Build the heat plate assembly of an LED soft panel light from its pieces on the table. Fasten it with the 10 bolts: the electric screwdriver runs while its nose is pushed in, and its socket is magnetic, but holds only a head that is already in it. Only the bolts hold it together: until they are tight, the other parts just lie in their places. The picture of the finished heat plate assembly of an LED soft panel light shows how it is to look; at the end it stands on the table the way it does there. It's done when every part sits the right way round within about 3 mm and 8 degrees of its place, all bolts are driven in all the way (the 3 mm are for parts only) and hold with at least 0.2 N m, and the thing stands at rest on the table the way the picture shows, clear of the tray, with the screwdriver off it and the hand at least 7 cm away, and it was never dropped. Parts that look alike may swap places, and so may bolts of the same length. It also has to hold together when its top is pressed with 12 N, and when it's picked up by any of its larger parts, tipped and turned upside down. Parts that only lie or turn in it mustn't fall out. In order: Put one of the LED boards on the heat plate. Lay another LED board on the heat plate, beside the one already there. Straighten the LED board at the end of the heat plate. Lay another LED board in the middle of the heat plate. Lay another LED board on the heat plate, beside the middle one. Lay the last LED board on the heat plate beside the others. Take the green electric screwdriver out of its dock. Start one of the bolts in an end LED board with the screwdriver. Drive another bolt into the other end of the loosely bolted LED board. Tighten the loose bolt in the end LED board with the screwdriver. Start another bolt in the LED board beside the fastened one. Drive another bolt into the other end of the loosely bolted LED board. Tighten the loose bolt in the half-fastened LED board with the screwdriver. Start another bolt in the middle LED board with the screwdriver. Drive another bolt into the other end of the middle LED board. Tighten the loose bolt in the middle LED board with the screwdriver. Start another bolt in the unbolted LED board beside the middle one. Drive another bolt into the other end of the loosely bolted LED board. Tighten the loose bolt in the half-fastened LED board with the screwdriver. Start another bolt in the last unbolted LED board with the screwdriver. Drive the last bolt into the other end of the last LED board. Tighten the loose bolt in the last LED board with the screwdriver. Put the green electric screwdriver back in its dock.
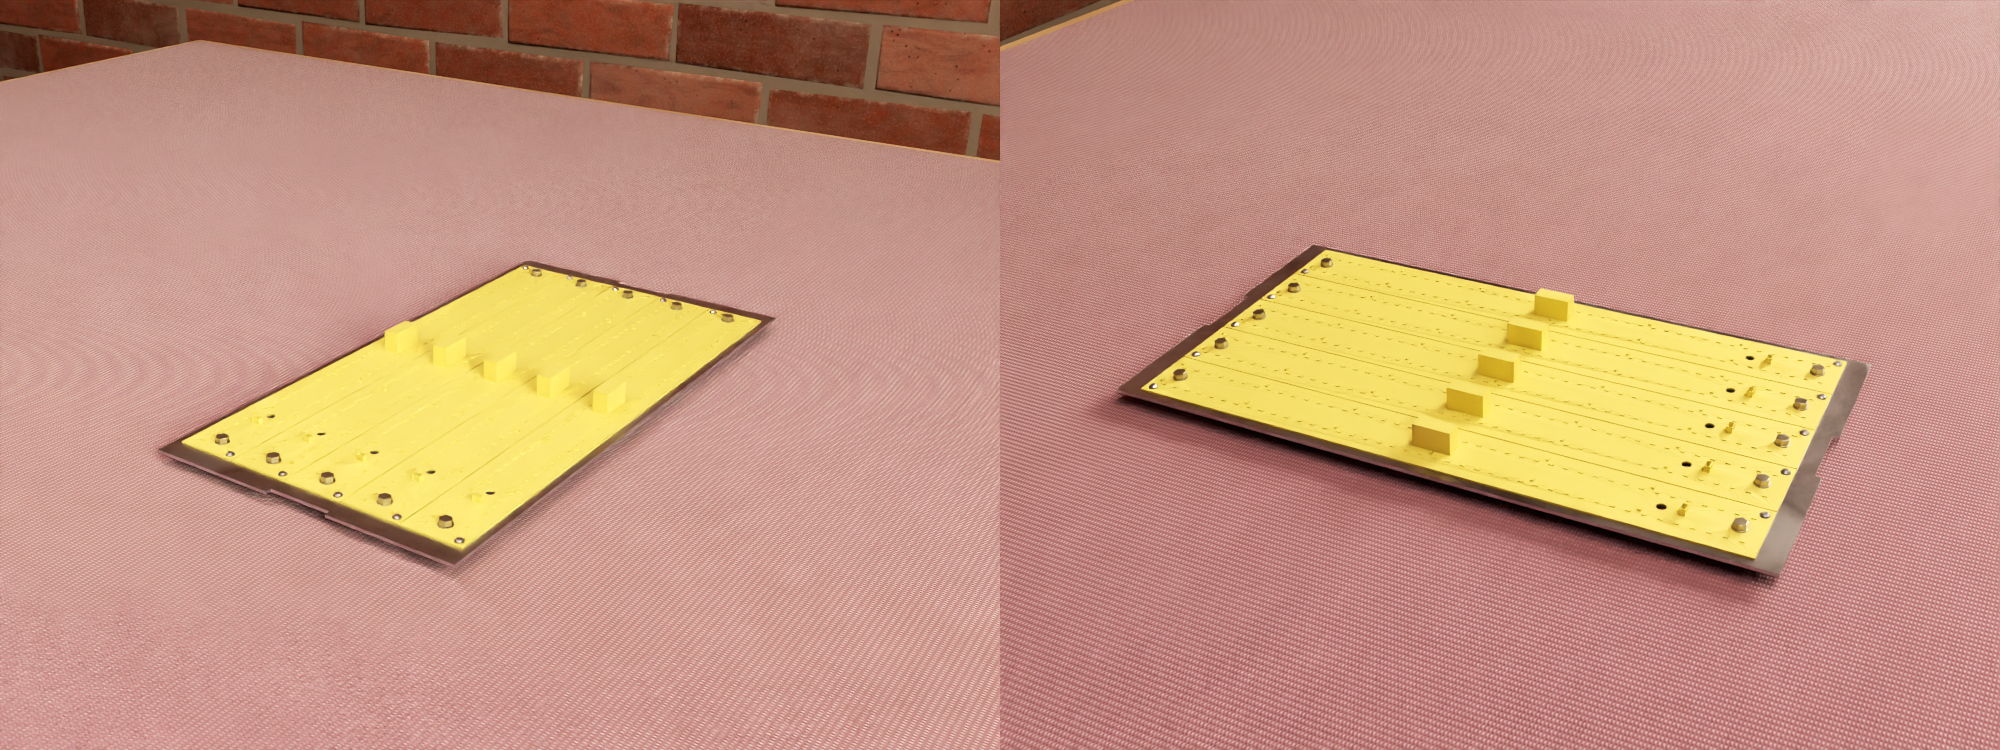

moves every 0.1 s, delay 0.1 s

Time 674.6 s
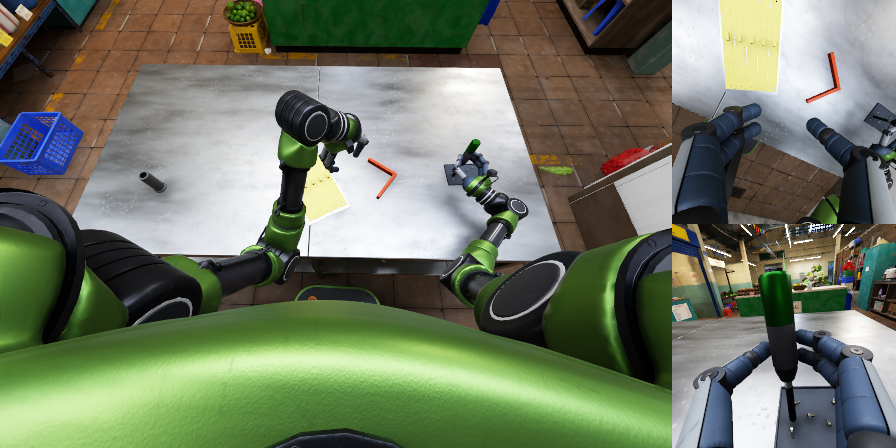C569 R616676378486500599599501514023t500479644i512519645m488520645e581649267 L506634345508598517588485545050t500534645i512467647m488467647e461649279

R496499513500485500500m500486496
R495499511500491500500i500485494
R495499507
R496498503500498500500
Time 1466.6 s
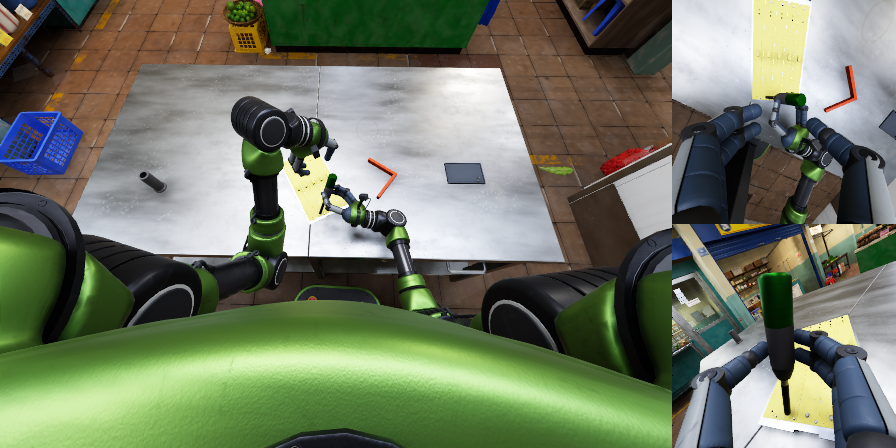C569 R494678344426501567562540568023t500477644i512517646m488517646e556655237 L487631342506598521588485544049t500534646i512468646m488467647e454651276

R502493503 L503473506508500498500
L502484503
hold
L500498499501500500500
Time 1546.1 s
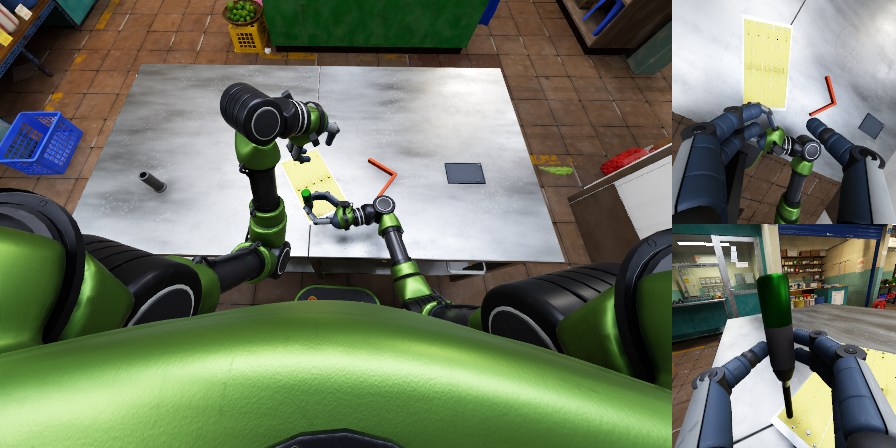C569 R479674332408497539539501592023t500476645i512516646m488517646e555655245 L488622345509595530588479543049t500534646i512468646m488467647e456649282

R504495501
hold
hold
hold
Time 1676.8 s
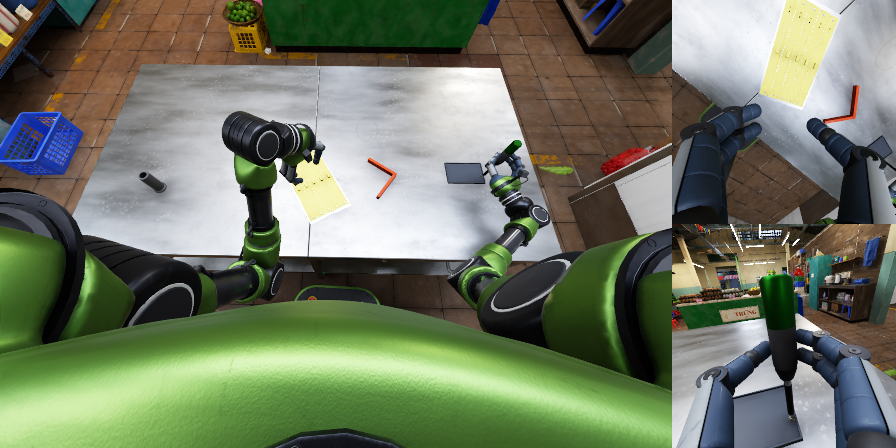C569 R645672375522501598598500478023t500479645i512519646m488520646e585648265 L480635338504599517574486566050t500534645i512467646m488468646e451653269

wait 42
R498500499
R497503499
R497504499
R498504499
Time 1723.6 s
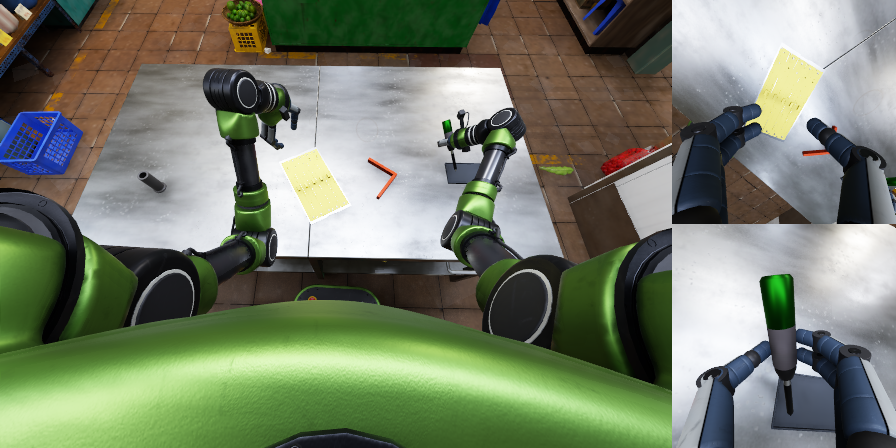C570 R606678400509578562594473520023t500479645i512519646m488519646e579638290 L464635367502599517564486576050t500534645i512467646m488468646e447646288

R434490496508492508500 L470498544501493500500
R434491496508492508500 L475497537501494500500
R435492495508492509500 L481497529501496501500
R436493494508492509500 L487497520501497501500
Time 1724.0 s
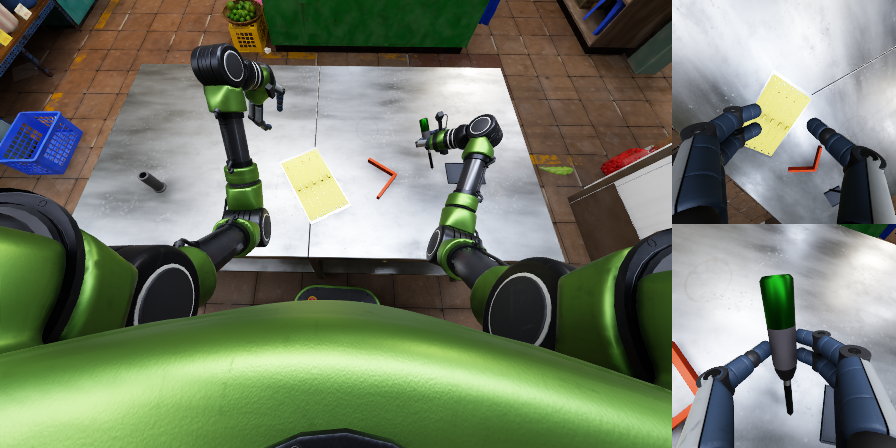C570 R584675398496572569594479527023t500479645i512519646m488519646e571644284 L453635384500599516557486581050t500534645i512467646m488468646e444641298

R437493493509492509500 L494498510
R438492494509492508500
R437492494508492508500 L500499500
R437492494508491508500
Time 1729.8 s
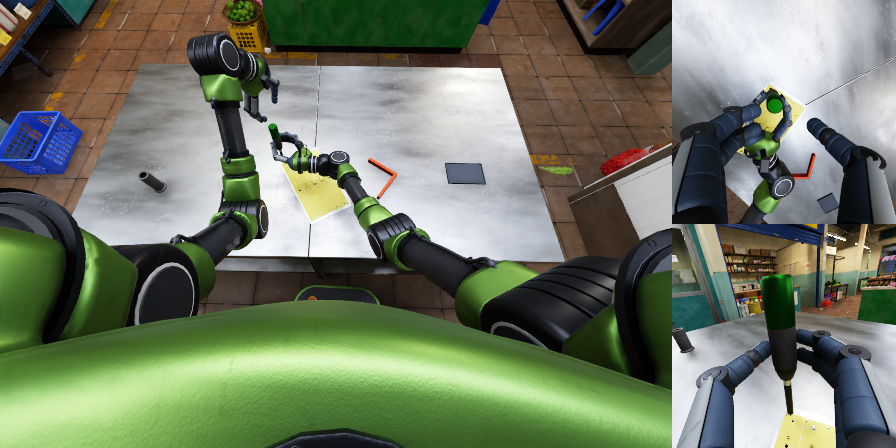C570 R449670389427500568568500573023t500479645i512519646m488519646e535639290 L448634391499599517554486583050t500534645i512467646m488468646e443638302

hold
hold
hold
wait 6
R502499498
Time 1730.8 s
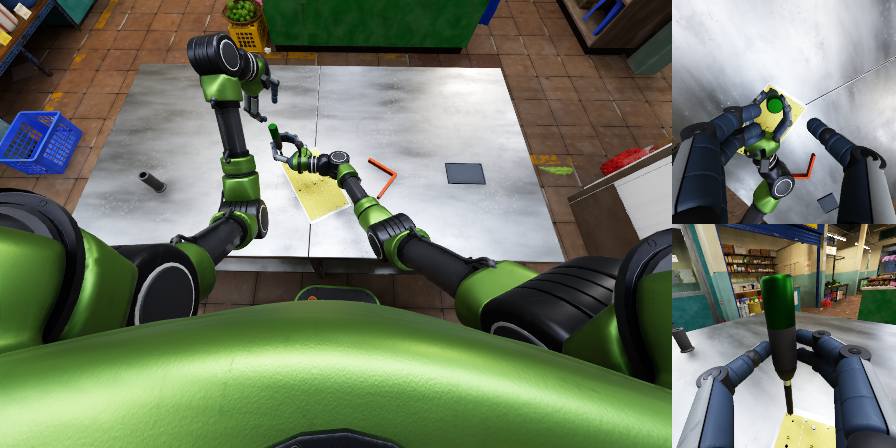C570 R449670389427500568568500573023t500479645i512519646m488519646e535639290 L448634391499599517554486583050t500534645i512467646m488468646e443638302

R503500498
R503502498
R503504498
R502505499
R502505499
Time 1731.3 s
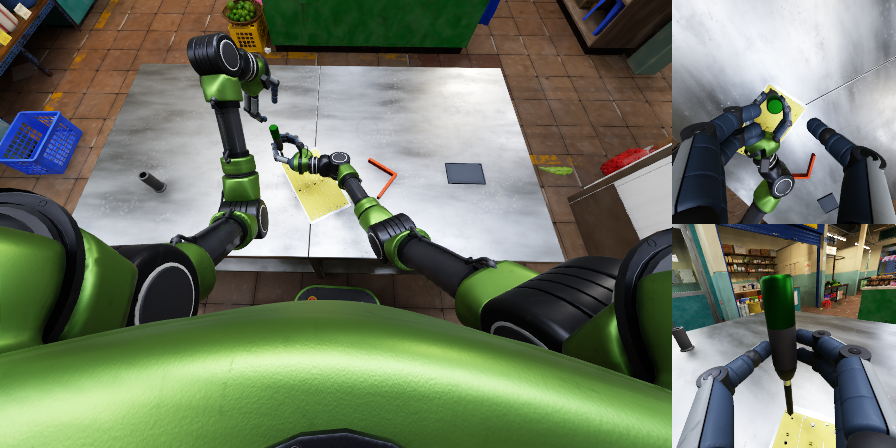C570 R450671389427500568568500573023t500479645i512519646m488519646e535639290 L448634391499599517554486583050t500534645i512467646m488468646e443638302

hold
hold
R501499499
hold
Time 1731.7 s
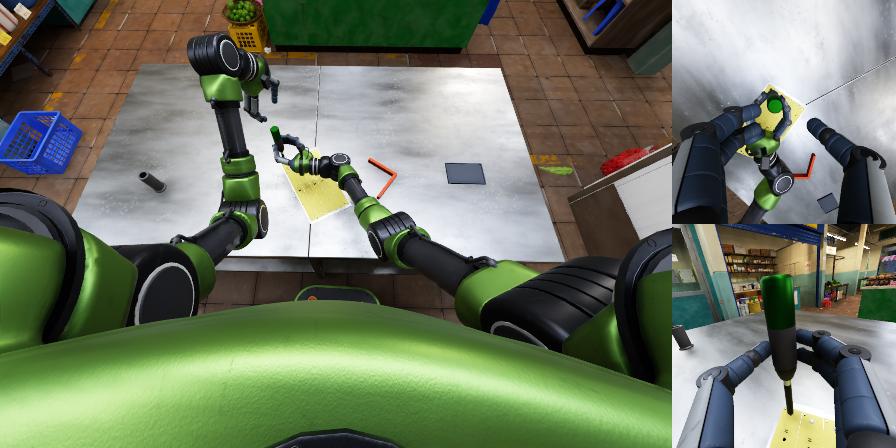C570 R450672389427500568568500573023t500479645i512519646m488519646e535638291 L448634391499599517554486583050t500534645i512467646m488468646e443638302

R501499499
hold
R501500499
hold
R501501499
hold
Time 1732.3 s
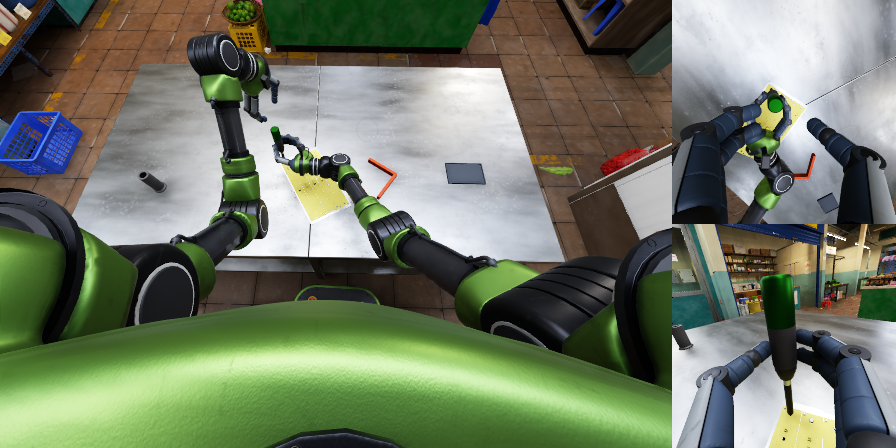C570 R450673389427500568568500573023t500479645i512519646m488519646e535638291 L448634391499599517554486583050t500534645i512467646m488468646e443638302

R501498499
hold
hold
hold
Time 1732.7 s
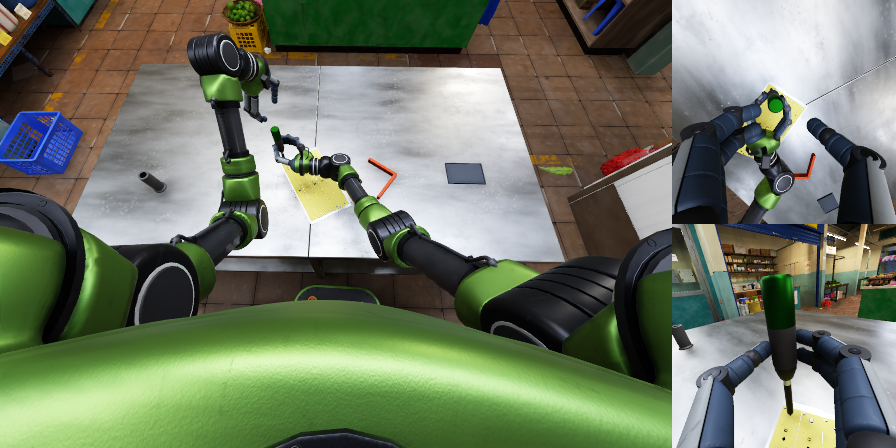C570 R450673390427500568568500573023t500479645i512519646m488519646e535638292 L448634391499599517554486583050t500534645i512467646m488468646e443638302

hold
Rm500485495
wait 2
Rm500484494
hold
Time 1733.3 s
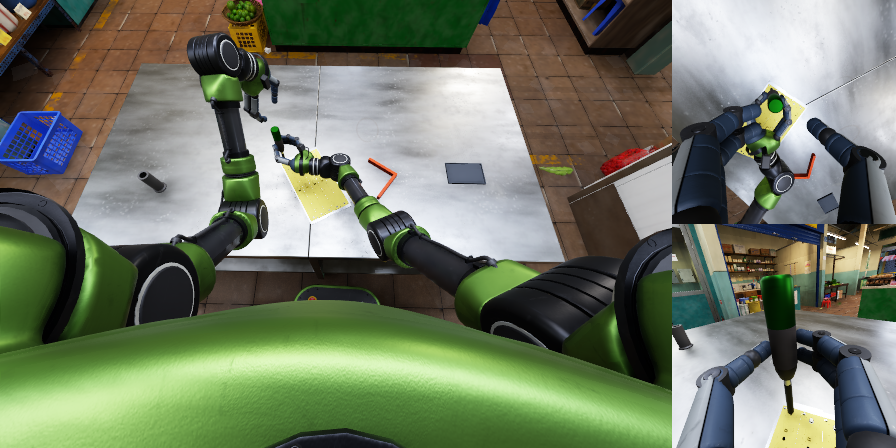C570 R450673389427500568568500573023t500480645i512520646m488520646e535638291 L448634391499599517554486583050t500534645i512467646m488468646e443638302

hold
hold
hold
hold
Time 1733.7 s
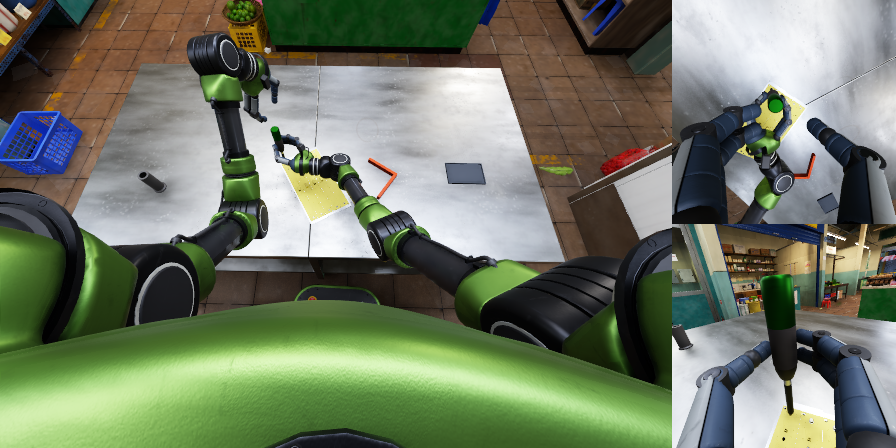C570 R450673389427500568568500573023t500480645i512520646m488520646e535638291 L448634391499599517554486583050t500534645i512467646m488468646e443638302

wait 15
R501497498
R500497498
R500497498
hold
R500498499
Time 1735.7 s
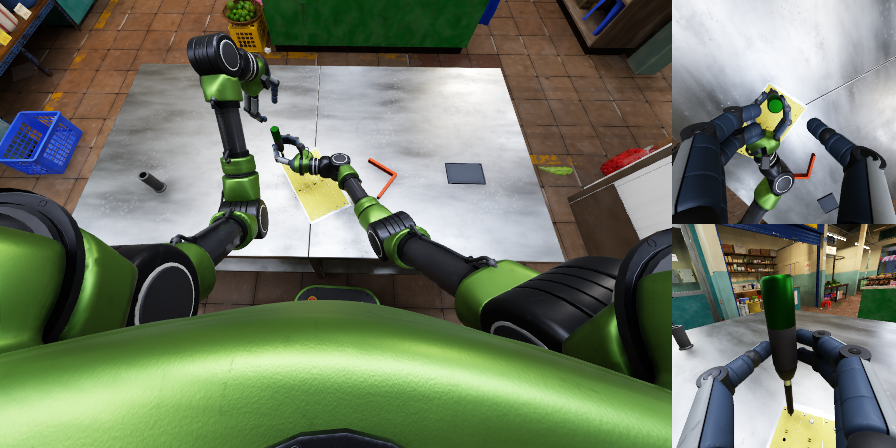C570 R450672389427500568568500573023t500480645i512520646m488520646e535638291 L448634391499599517554486583050t500534645i512467646m488468646e443638302

R500499499
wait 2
R501499499
hold
R501500498
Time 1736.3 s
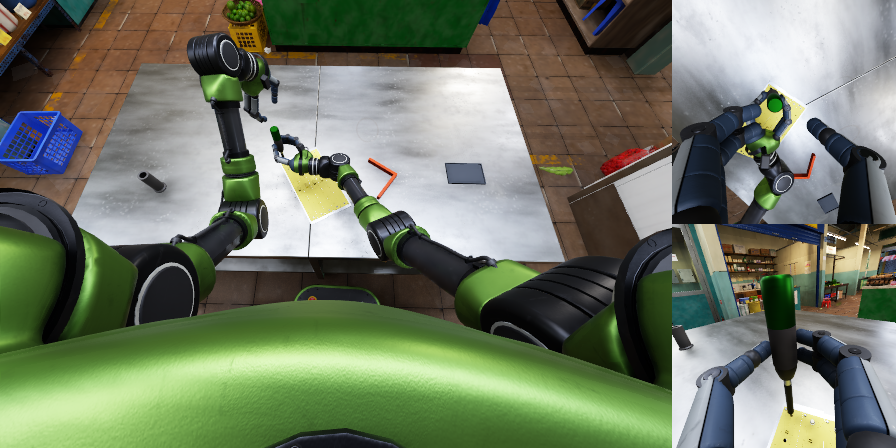C570 R450673389427500568568500573023t500480645i512520646m488520646e534638291 L448634391499599517554486583050t500534645i512467646m488468646e443638302

hold
hold
R501500499
R501498499
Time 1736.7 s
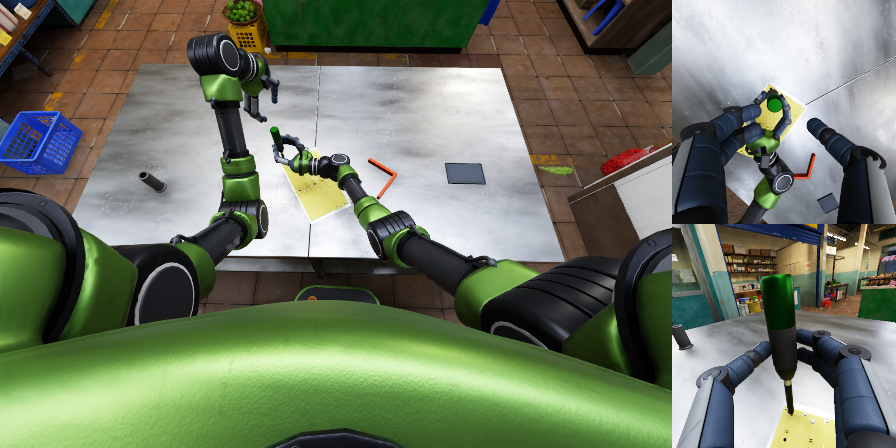C570 R450673389427500568568500573023t500480645i512520646m488520646e534638292 L448634391499599517554486583050t500534645i512467646m488468646e443638302

hold
hold
hold
hold
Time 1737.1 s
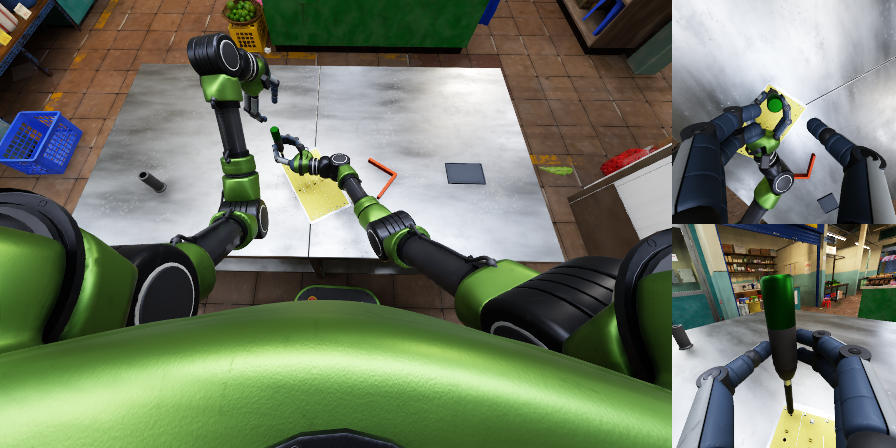C570 R450673389427500568568500573023t500480645i512520646m488520646e534638291 L448634391499599517554486583050t500534645i512467646m488468646e443638302

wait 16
Rm500483494
hold
hold
hold
hold
hold
hold
hold
R501498498
R501497498
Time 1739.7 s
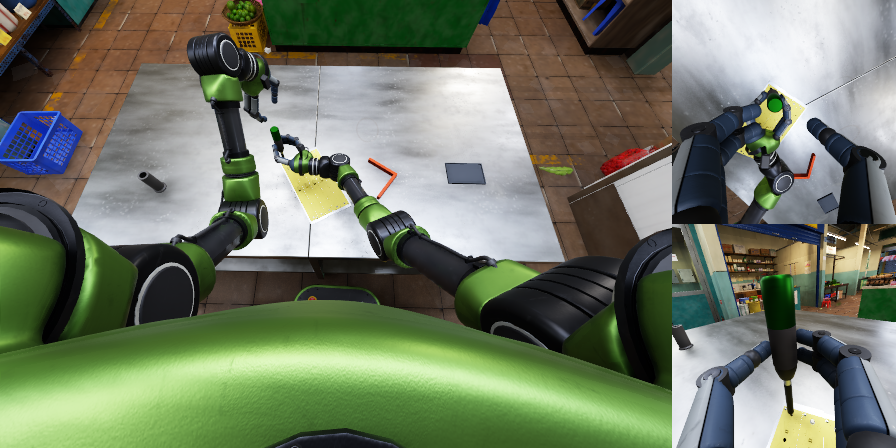C570 R450673389427500568568500573023t500480645i512520646m488520646e534638291 L448634391499599517554486583050t500534645i512467646m488468646e443638302

hold
R501498499
R501500499
R502500499
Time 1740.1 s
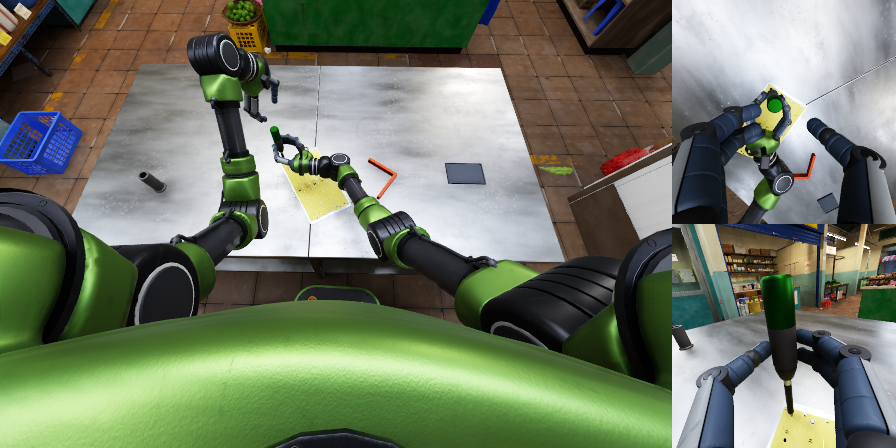C570 R450673389427500568568500573023t500480645i512520646m488520646e535638291 L448634391499599517554486583050t500534645i512467646m488468646e443638302

hold
R501499499
hold
R500499499
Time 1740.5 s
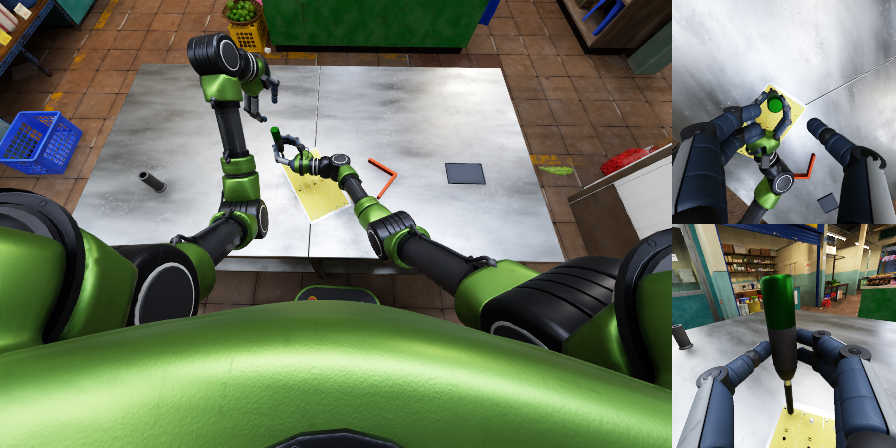C570 R450673389427500568568500573023t500480645i512520646m488520646e535638291 L448634391499599517554486583050t500534645i512467646m488468646e443638302

hold
R501500498
hold
R501500498
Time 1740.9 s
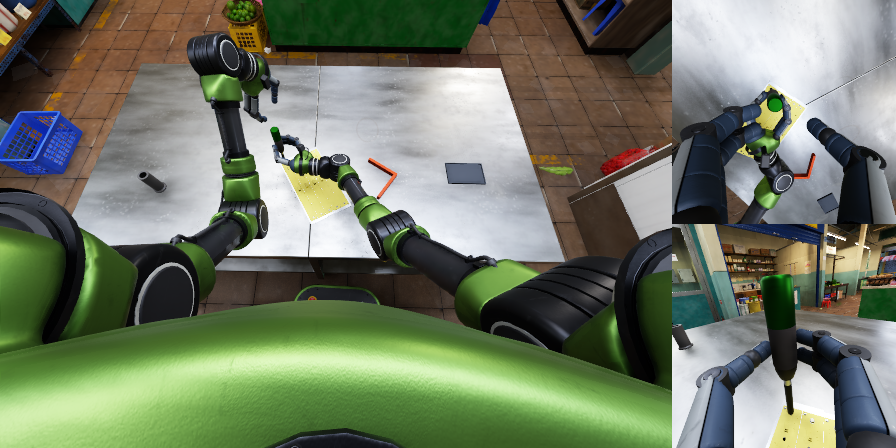C570 R450673389427500568568500573023t500480645i512520646m488520646e534638292 L448634391499599517554486583050t500534645i512467646m488468646e443638302

R501500499
R501501499
R501501499
R501501498
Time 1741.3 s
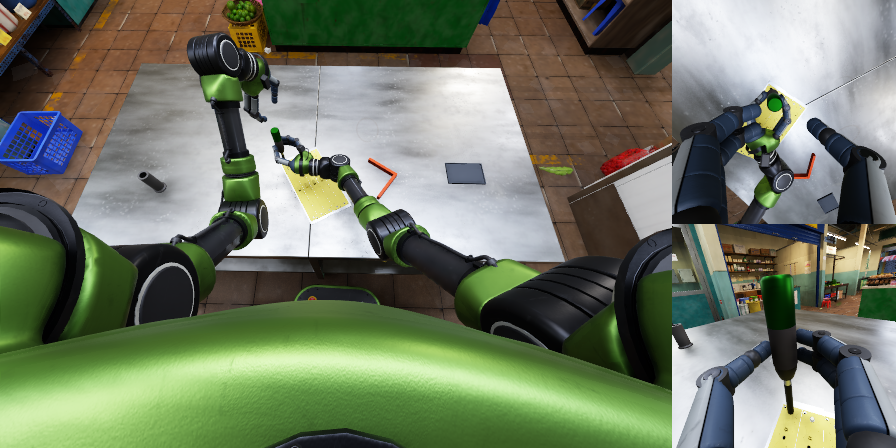C570 R450674389427500568568500573023t500480645i512520646m488520646e534638292 L448634391499599517554486583050t500534645i512467646m488468646e443638302

R501502498
R501498499
R501498499
hold
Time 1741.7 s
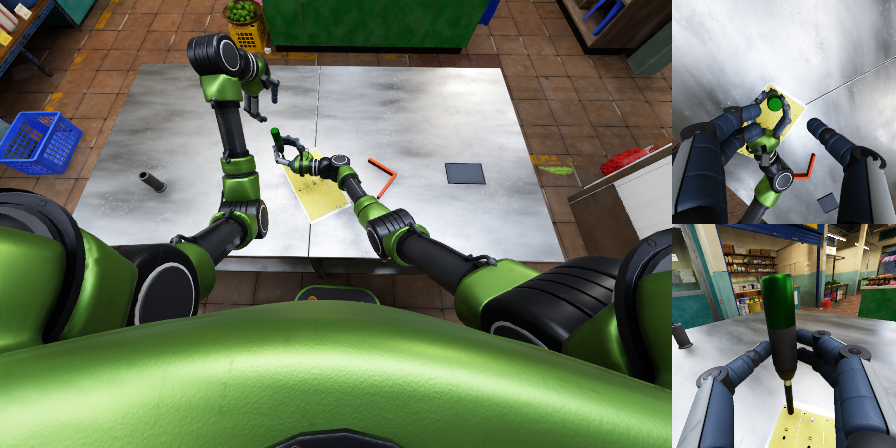C570 R450674389427500568568500573023t500480645i512520646m488520646e534637293 L448634391499599517554486583050t500534645i512467646m488468646e443638302

hold
hold
hold
hold
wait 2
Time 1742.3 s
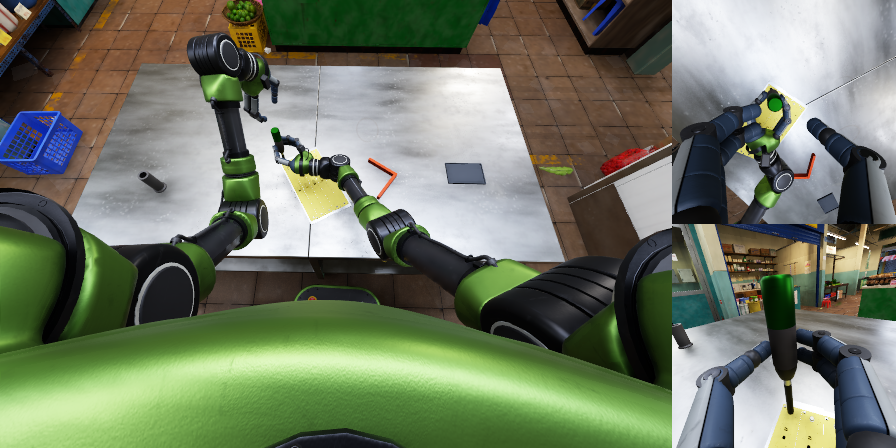C570 R450674389427500568568500573023t500480645i512520646m488520646e534638292 L448634391499599517554486583050t500534645i512467646m488468646e443638302

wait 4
Rm500483493
hold
hold
hold
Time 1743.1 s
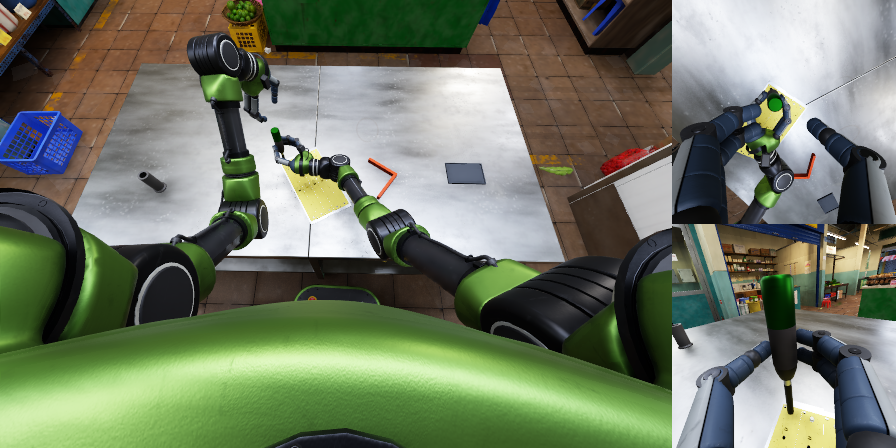C570 R450674389427500568568500573023t500480645i512520646m488519646e534638292 L448634391499599517554486583050t500534645i512467646m488468646e443638302

hold
hold
hold
hold
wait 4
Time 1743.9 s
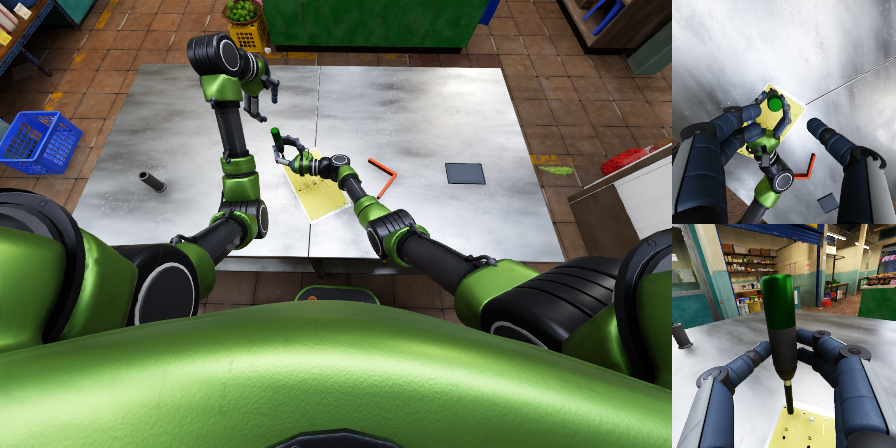C570 R450674389427500568568500573023t500480645i512520646m488519646e534638292 L448634391499599517554486583050t500534645i512467646m488468646e443638302

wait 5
R501498498 L501503499499500500500
L500512499496500500500
L500523499492500500500
L500533499489500500500
L501538498488500499500
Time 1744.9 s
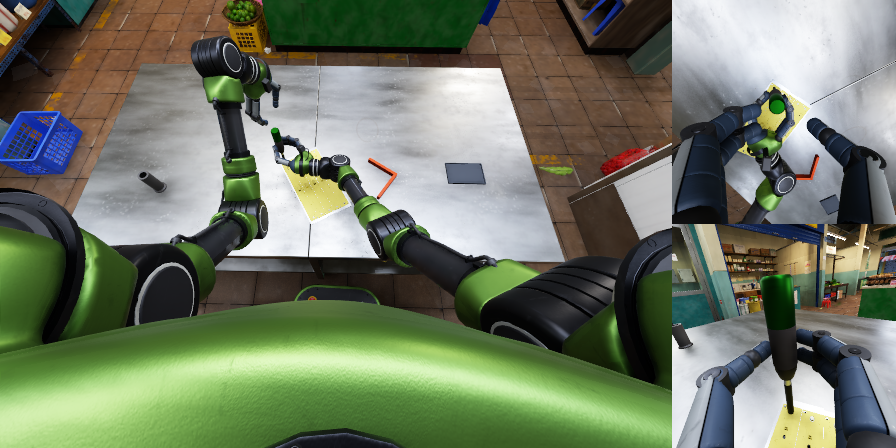C570 R450674389427500568568500573023t500480645i512520646m488520646e534638292 L448639391499599511554491584050t500534645i512467646m488468646e443638302

L502539498490500499500
L502536497
L502531497497500500500
L502525497
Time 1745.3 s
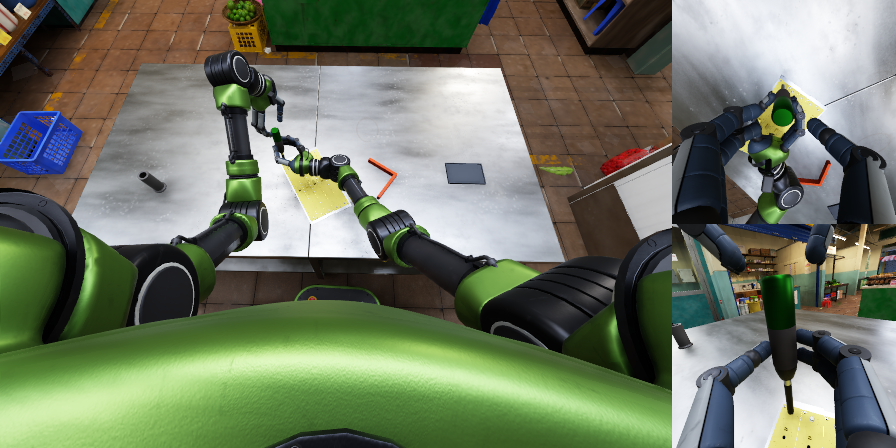C570 R450674389427500568568500573023t500480645i512520646m488520646e534638292 L449651391500600501554499584050t500534645i512467646m488468646e443639301

L503518498
L503512498
hold
hold
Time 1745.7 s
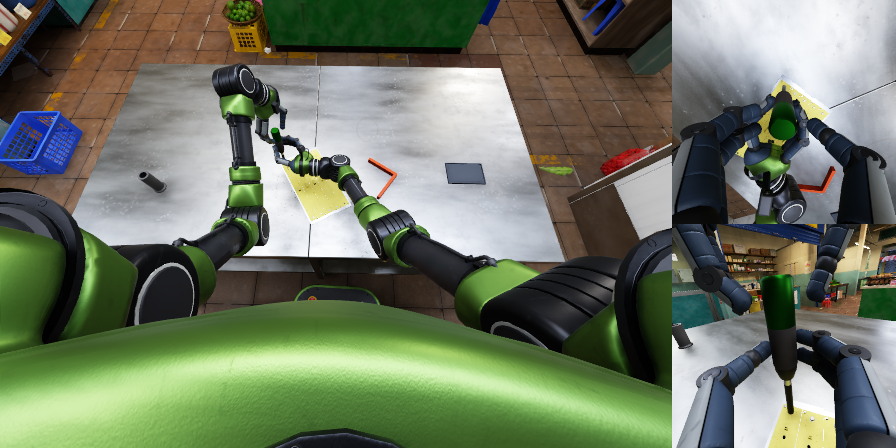C570 R450674389427500568568500573023t500480645i512520646m488520646e534638292 L449659390500600500554500584050t500534645i512467646m488468646e444641298

hold
Lt500497500i500502500m500502500
Lt500486497i500510498m500510498
Lt500475492i500519495m500519495
Lt500472490i500523494m500522494
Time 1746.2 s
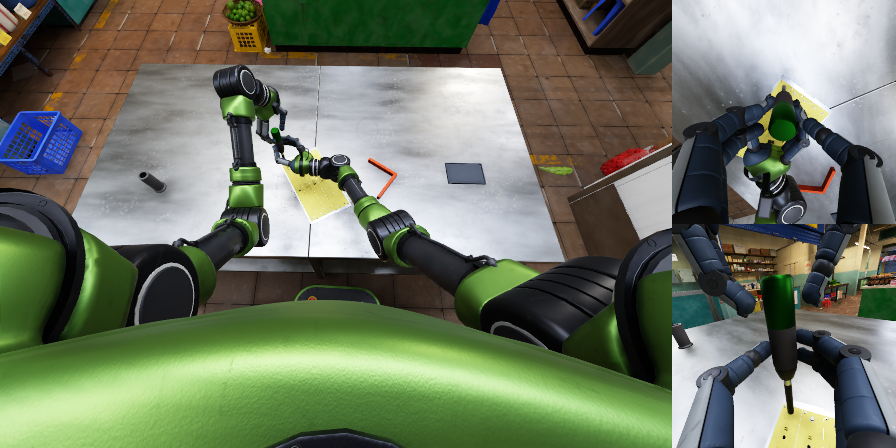C570 R450674389427500568568500573023t500480645i512520646m488520646e534638292 L449659390500600500554500584035t500526644i512473645m488474645e444641297

Lt500481493m500517496
R501499499 Lt500478490i500520494m500516495
hold
Lt500476489i500523492m500518494
hold
Lt500475489
Lt500475488m500518493
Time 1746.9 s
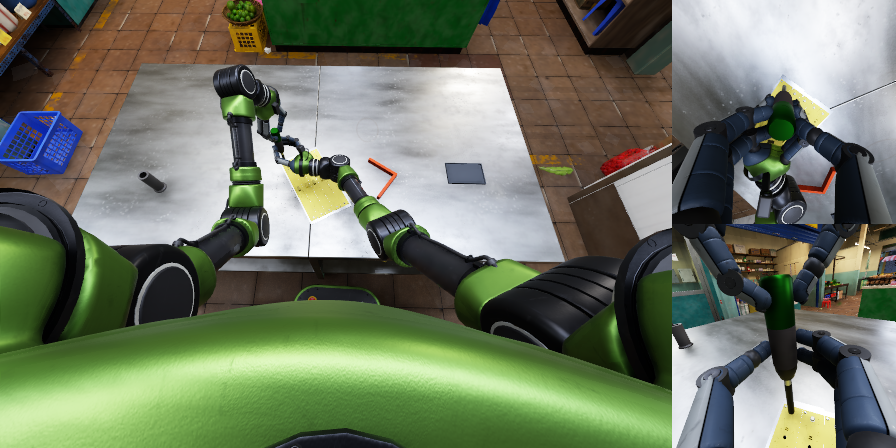C570 R450674389426500568568500574023t500479645i512519646m488519646e534638292 L449659390500600500554500584019t500518642i512480645m488483644e444641298

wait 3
R501499499 L501500499
R501501499 L501502499
R501502499 L501503499
R501504499 L500505499
R501504499 L500506500
hold
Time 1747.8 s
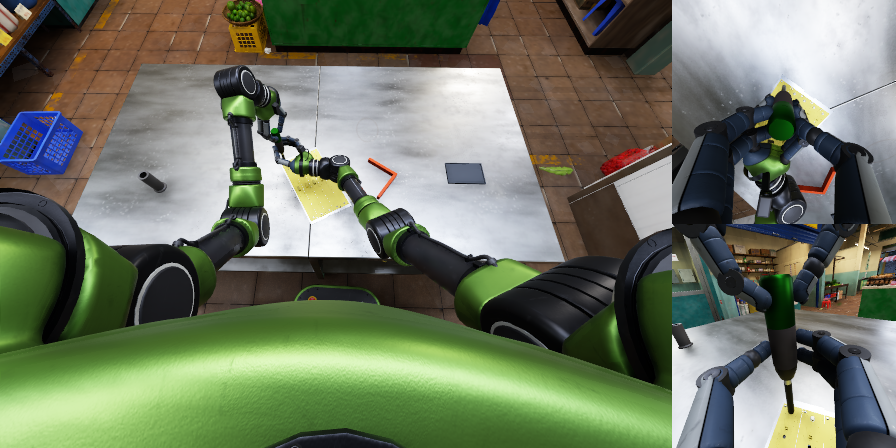C569 R450675389426500568568500574023t500479645i512519646m488519646e534637293 L449660391500600500554500584019t500517642i512480645m488483644e444641298

R501502499
L500503500
R501501499
L499504499
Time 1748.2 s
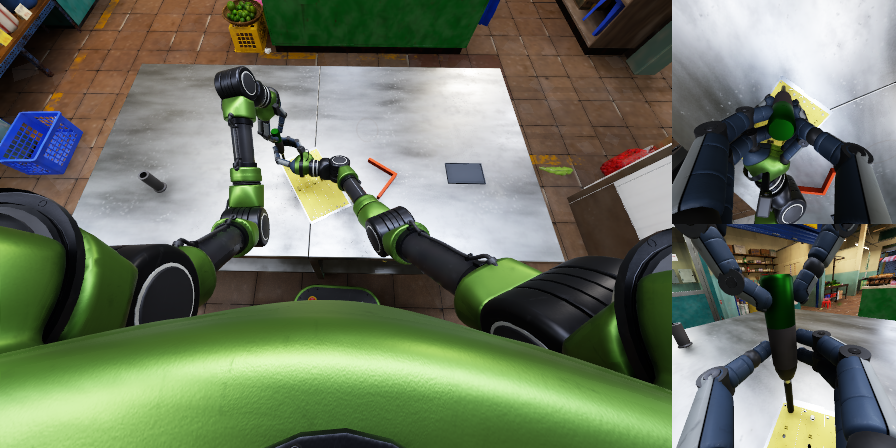C569 R450675390427500568568500573023t500479645i512519646m488519646e533636294 L449661391500600500554500584019t500517642i512480645m488483644e443641298

R501501499
hold
hold
R501501499 L500503499
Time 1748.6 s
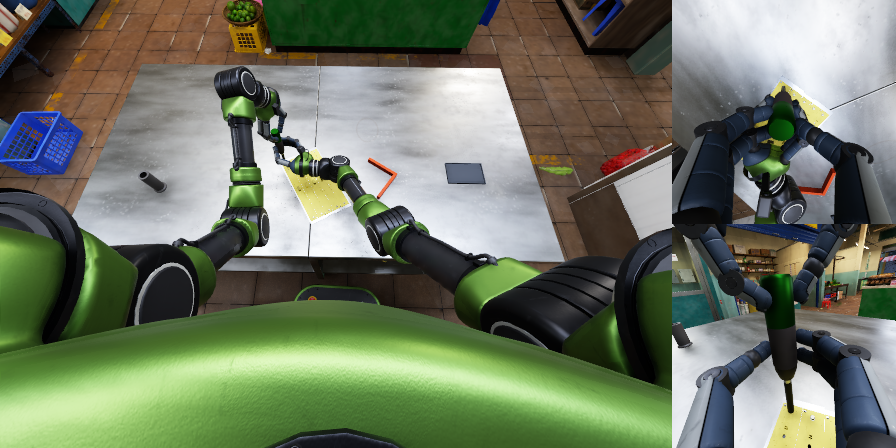C569 R450675390426500568568500574023t500479645i512519646m488519646e533636294 L449661391500600500554500584019t500517642i512480645m488483644e443641298

hold
hold
L501504499i500523491
hold
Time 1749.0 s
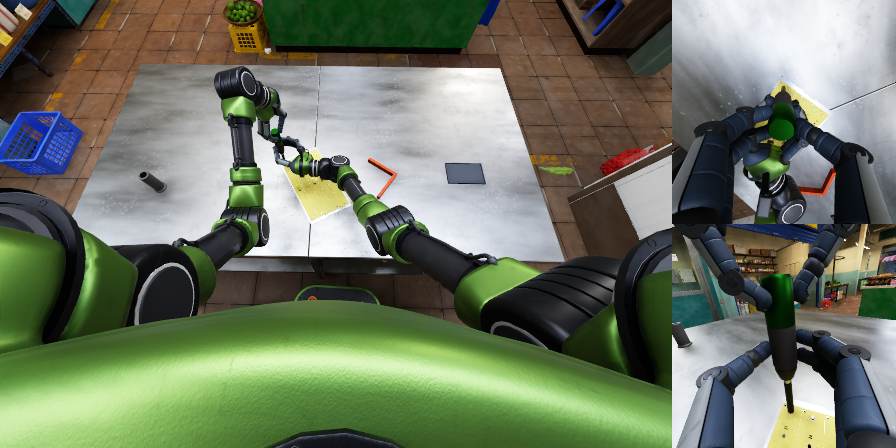C569 R450675390426500568568500574023t500479645i512519646m488519646e533636294 L449661391500600500554500584019t500517642i512480645m488483644e443641298

hold
L500504499
R501501498
L499503499
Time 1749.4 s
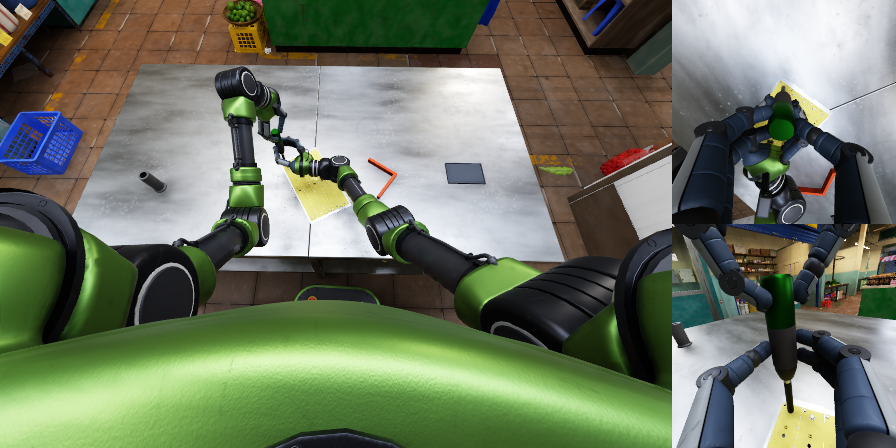C569 R450676390427500568568500573023t500479645i512519646m488519646e533636295 L449661391500600500554500584019t500517642i512480645m488483644e443641298

hold
R501501498 L500504499
hold
R501502498
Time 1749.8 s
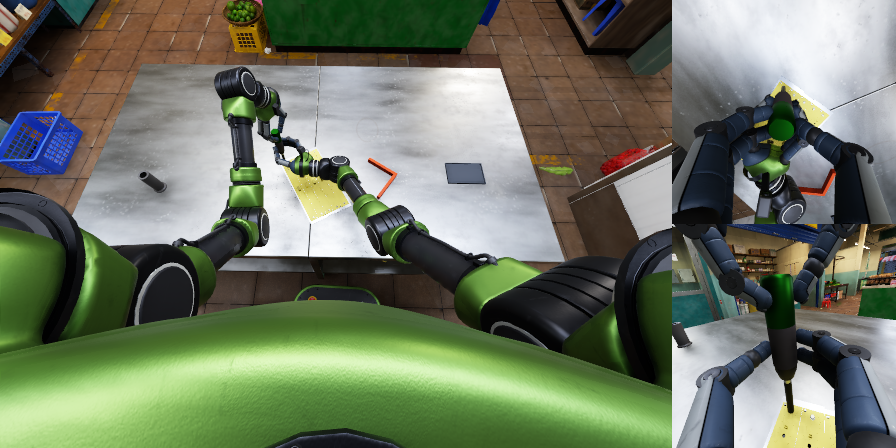C569 R450676390427500568568500573023t500480645i512519646m488520646e533636294 L449661391500600500554500584019t500517642i512480645m488483644e443641298

hold
hold
hold
hold
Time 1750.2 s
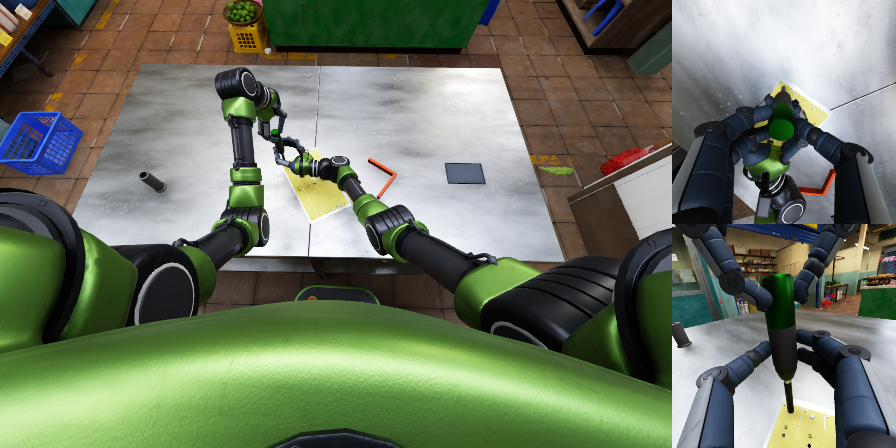C569 R450676390427500568568500573023t500480645i512519646m488520646e533636295 L449661391500600500554500584019t500517642i512480645m488483644e443641298

hold
hold
hold
R502499498t500520492 L500501499
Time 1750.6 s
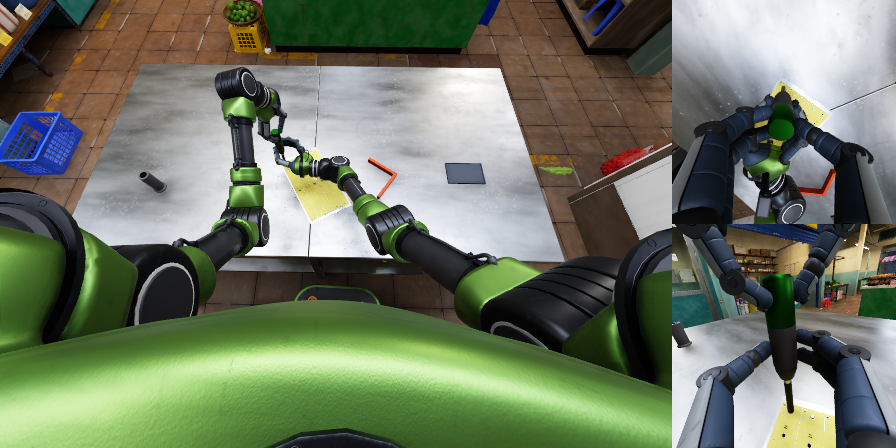C569 R450676390427500568568500573023t500480645i512520646m488520646e533636295 L449661391500600500554500584019t500517642i512480645m488483644e443641298

R502498498 L500500499
R502497499i500482493 L500499499
R502497499 L500499499t500483493i500516495m500512496
Lt500496499i500504499m500503499
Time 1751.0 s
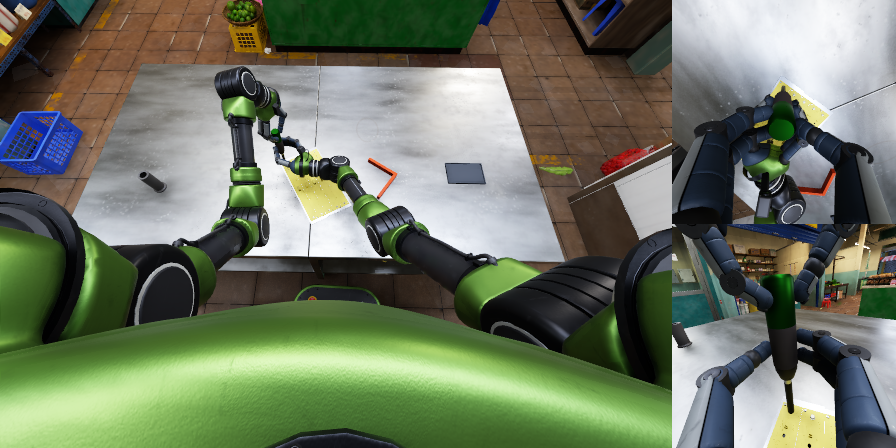C569 R450675390427500568568500573023t500480645i512520647m488520646e533636294 L449661391500600500554500584019t500518642i512480645m488483644e444641298

Lt500501500i500499500m500499500
Lt500502500i500498500m500498500
Lt500503500i500497500m500497500
R502499498 Lt500505500i500495500m500493500
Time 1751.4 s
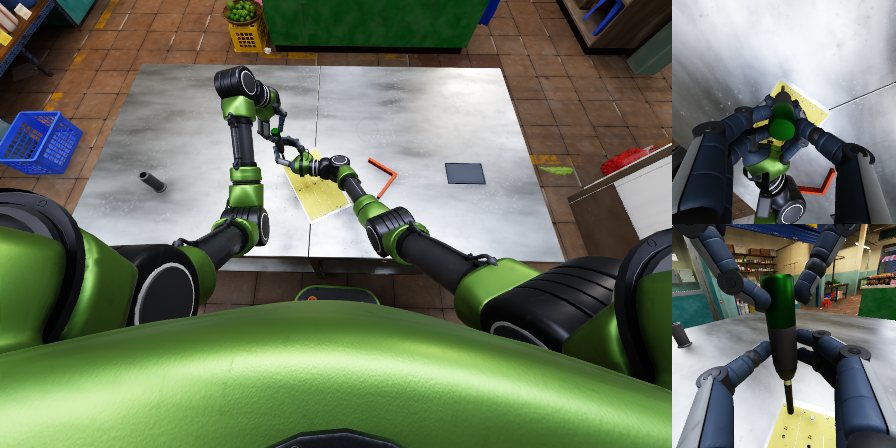C570 R450675390427500568568500573023t500480645i512520646m488520646e534637294 L449660391500600500554500584023t500520643i512479645m488482644e444641298

Lt500507502i500495501m500491502
L501499499t500507502i500495501
hold
hold
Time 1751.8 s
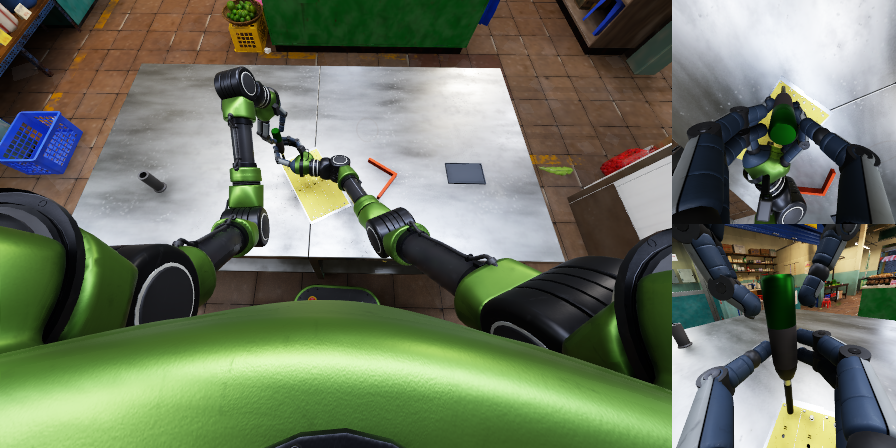C570 R450675390427500568568500573023t500480645i512520646m488520646e534637293 L449661391500600500554500584037t500527644i512473646m488473646e443641298

Lm500499500
Lm500499500
hold
hold
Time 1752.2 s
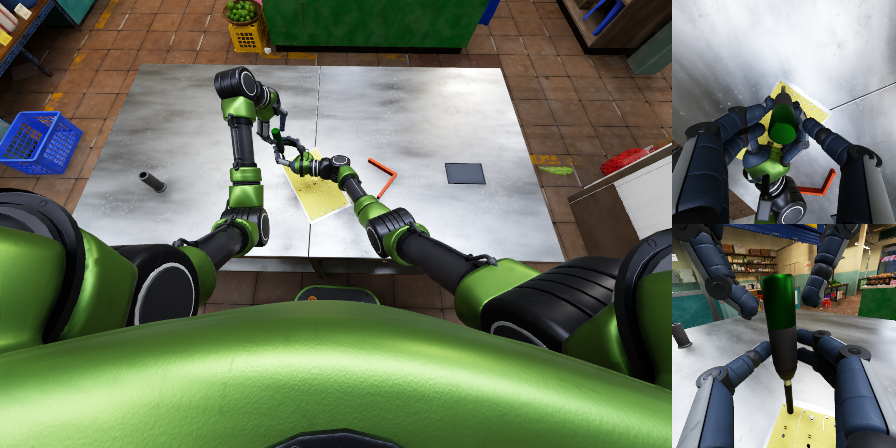C570 R450675389427500568568500573023t500480645i512520646m488520646e534637293 L449661391500600500554500584040t500529645i512472646m488472646e443641298

hold
hold
hold
hold
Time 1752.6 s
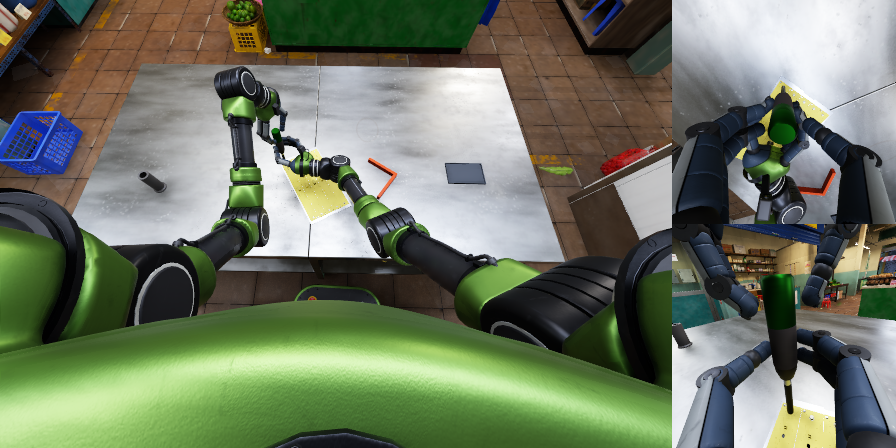C570 R450675389427500568568500573023t500480645i512520646m488520646e534637293 L449661391500600500554500584041t500529645i512472646m488472646e443641298

hold
hold
hold
hold
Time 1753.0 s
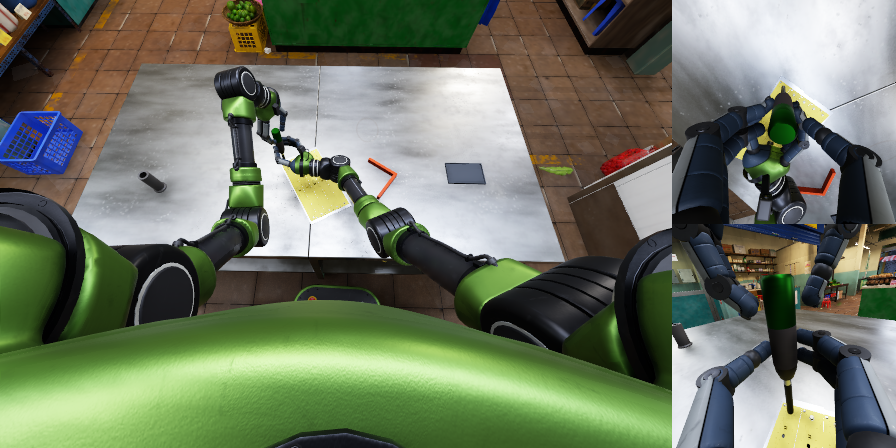C570 R450675389427500568568500573023t500480645i512520646m488520646e534637293 L449661391500600500554500584041t500529645i512472646m488472646e443641298

hold
hold
hold
hold
